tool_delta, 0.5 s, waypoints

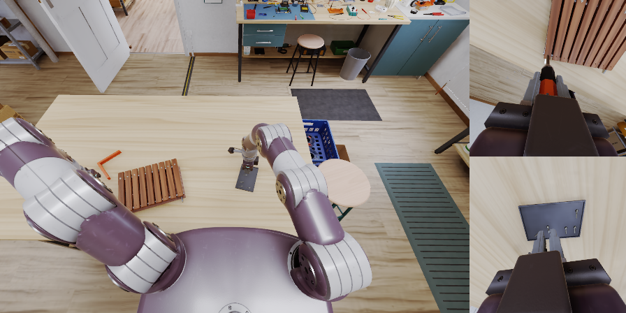R 67 888 507, 0 100 -1, -15 -1 -99, 12. L -531 725 311, 1 100 -1, 95 -1 31, 31. Base. Camera 1713, 0 83 55, 100 0 0

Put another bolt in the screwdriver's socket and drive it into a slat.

R500500500 L500500498500500500469 B500500500
